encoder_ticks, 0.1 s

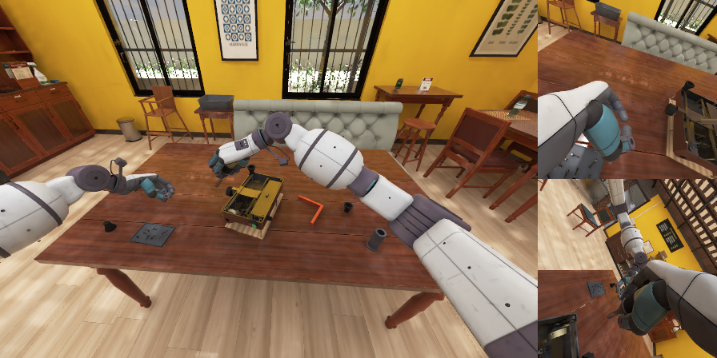R joints 90 23 -58 90 102 -59 -72, 739 160 286, 29 48 -83, -45 83 32, 24, tips 21 30 153, 33 75 154, 9 74 154. L joints 65 69 -44 95 92 -48 46, 745 390 160, -3 -71 -71, -94 -22 26, 0, tips 24 -43 133, 27 -74 136, 9 -54 91. Torso joints 452. Base. Head 0 38. Camera 217 0 661, 79 0 -62, 0 -100 0
3073,2307,1384,3073,3211,1376,1228,24,21,30,153,33,75,154,9,74,154,2786,2836,1543,3134,3089,1506,2567,0,24,-43,133,27,-74,136,9,-54,91,452,0,0,2048,2048,2481

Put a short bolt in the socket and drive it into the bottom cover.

3102,2345,1351,3123,3153,1385,1370,10,24,51,148,31,59,148,9,66,151,2769,2877,1522,3202,2934,1547,2770,2,24,-43,133,26,-74,136,8,-55,93,452,0,0,2048,2047,2482
